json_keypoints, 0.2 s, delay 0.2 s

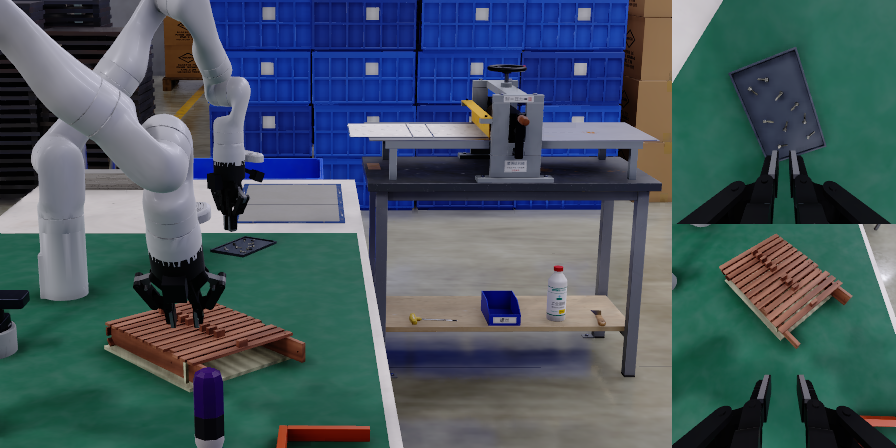R 389 -288 171, 0 50 -86, 100 0 0, 28. L 378 664 77, 0 0 -100, 64 -77 0, 11. Camera 585 -1731 669, 2 97 -24, 100 -2 0
{"right": {"points": [389.4, -348.0, 275.0, 365.3, -287.6, 171.4, 413.4, -287.5, 171.4]}, "left": {"points": [378.6, 664.2, 197.3, 388.4, 652.4, 77.3, 368.4, 676.2, 77.4]}}

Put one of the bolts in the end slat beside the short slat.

{"right": {"points": [389.4, -348.1, 275.1, 365.3, -287.7, 171.4, 413.4, -287.7, 171.4]}, "left": {"points": [408.2, 693.0, 192.6, 413.0, 678.4, 72.6, 403.8, 708.1, 72.6]}}
